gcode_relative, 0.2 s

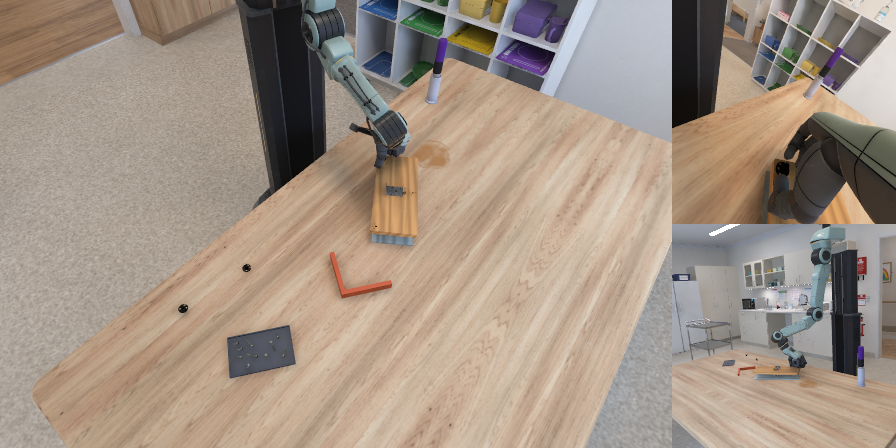R 364 97 47, -12 -7 -99, -56 83 1, 16, tips 22 31 129, 23 80 131, 8 52 88, -13 48 78. Base. Camera 1158 -508 945, -55 30 -78, 48 88 0

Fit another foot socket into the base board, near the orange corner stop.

G91 G1 X0.0 Y0.0 Z0.0 A0.0 B0.0 C0.0 S16.1
M100 (middle) 0.0 -0.2 1.2
M100 (ring) 0.0 0.1 1.4
